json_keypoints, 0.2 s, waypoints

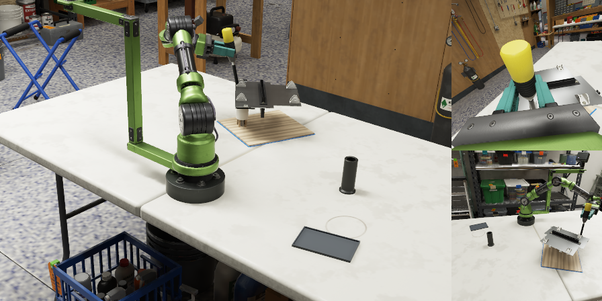R 467 271 1019, 65 -74 -19, -76 -65 -4, 35. Camera -1131 -1054 1618, 69 58 -43, 65 -76 3
{"arm": {"points": [389.0, 359.6, 1041.7, 487.3, 288.7, 1020.3, 445.9, 253.1, 1017.9]}}

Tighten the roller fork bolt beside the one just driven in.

{"arm": {"points": [387.8, 359.0, 1040.5, 482.2, 284.8, 1018.6, 448.4, 255.7, 1016.8]}}
